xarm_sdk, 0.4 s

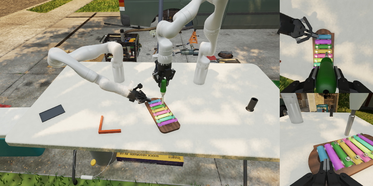R 352 -73 44, -7 88 -46, 100 8 0, 0. L 409 22 226, 0 1 -100, -41 91 1, 36. Camera 1208 -29 790, -78 -9 -62, -9 100 -3
right.set_servo_cartesian([351.9, -73.1, 43.9, -180.0, -62.4, 94.3])
right.set_gripper_position(0)
left.set_servo_cartesian([409.3, 21.8, 225.7, 179.5, -0.1, -155.9])
left.set_gripper_position(357)

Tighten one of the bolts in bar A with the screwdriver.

right.set_servo_cartesian([352.9, -73.6, 37.9, -179.7, -62.1, 93.9])
left.set_servo_cartesian([396.5, -37.5, 215.5, 180.2, 0.0, -155.9])
left.set_gripper_position(260)
